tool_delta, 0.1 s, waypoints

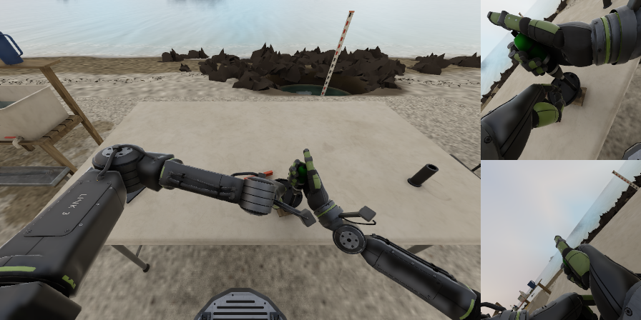R 117 356 315, -93 -18 32, 35 -17 92, 0, tips 65 95 80, 22 45 80, 5 35 70, -11 33 67, -29 47 75. L 98 483 270, 0 100 0, -50 0 -87, 0, tips 33 -78 94, 29 -110 121, 6 -41 64, -10 -38 59, -22 -38 54. Base. Head 0 45. Camera 580, 0 71 71, 100 0 0

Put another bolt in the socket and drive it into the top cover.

R498500500500501499500t499500501i500500499m500500499r500501499l500501500 L500499500501500498500t500501500i499501500m500500501r500500501l500500501 B500500500 E501500
